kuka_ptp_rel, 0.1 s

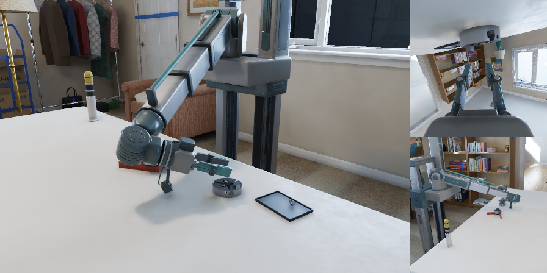R joints -27 70 168 168 62 -109 67, 536 460 74, -79 53 -31, -59 -80 12, 29. Torso joints 688. Base. Camera 1104 983 405, -66 -68 -31, -72 69 0

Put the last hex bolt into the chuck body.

PTP_REL {A1 -0.73, A2 0.64, A3 -0.7, A4 -0.7, A5 -1.88, A6 0.59, A7 3.37}
